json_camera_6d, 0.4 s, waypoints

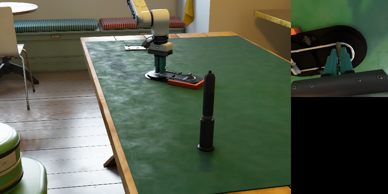R 64 -116 1928, 2 93 37, -84 -19 51, 11. Base. Camera 578, 0 -94 -34
{"arm": {"position": [0.064, -0.116, 1.928], "rotation": [-0.545, 0.318, -0.776, -0.838, -0.188, 0.511], "gripper": 0.011}, "base": [0.000, 0.000, 0.000]}

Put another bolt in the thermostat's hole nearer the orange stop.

{"arm": {"position": [0.064, -0.133, 1.927], "rotation": [-0.523, 0.323, -0.789, -0.852, -0.181, 0.491], "gripper": 0.019}, "base": [0.000, 0.000, 0.000]}
